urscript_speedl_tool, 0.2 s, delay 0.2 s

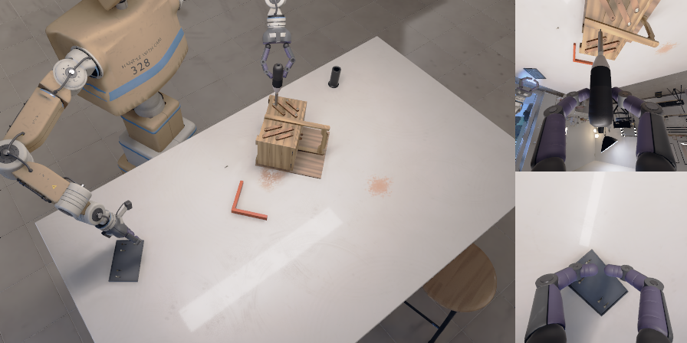R -399 1297 587, 32 94 10, 73 -18 -66, 8, tips 0 -12 130, 0 12 130. L 72 1004 1045, 5 78 -63, 100 1 9, 28, tips 0 22 145, 0 -23 146. Base. Camera 2135, 0 84 55, 100 0 0

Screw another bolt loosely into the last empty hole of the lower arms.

speedl(in_tool([-0.193, 0.078, 0.051, -0.03, -0.66, 1.26]), a=5) # right
rq_move(240) # right
set_thumb([0.000, 0.000, 0.000]) # right
set_index([0.000, 0.000, 0.000]) # right
speedl(in_tool([0.033, 0.046, 0.030, -0.03, 0.01, -0.05]), a=5) # left
rq_move(229) # left
set_thumb([0.000, 0.000, 0.000]) # left
set_index([0.000, 0.000, 0.000]) # left
set_base([0.000, 0.000, 0.00])
